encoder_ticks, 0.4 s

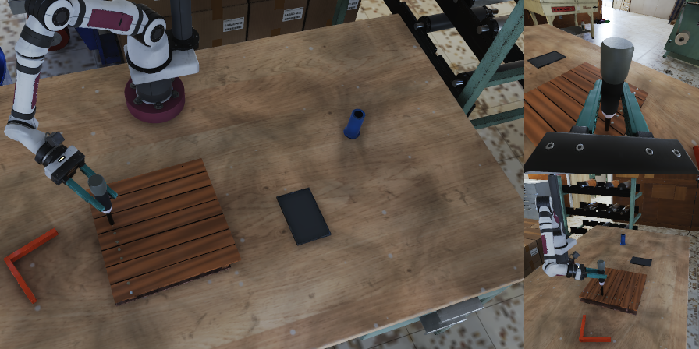R joints 57 44 109 52 90 1, 393 -186 174, 77 56 -31, 59 -81 0, 29. Camera 1003 -117 1210, -47 24 -85, 32 94 8
2700,2548,3290,2636,3071,2063,29

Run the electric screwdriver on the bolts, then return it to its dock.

2699,2550,3290,2637,3070,2061,0
